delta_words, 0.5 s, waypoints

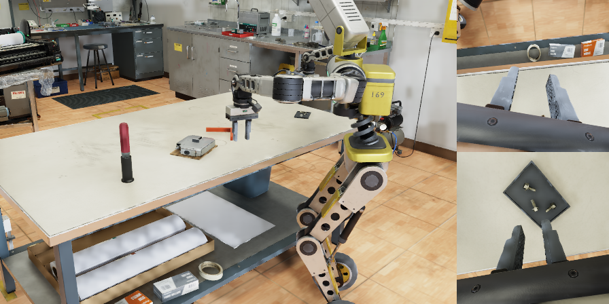R 434 614 2422, 1 100 1, -67 0 74, 24. L 54 566 1595, -1 100 0, -92 -1 -38, 38. Base. Camera 730, 0 37 93, 100 -1 0

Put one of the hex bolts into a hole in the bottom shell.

R left 24 down 23 near 29 ccw 30 L right 0 B500500500
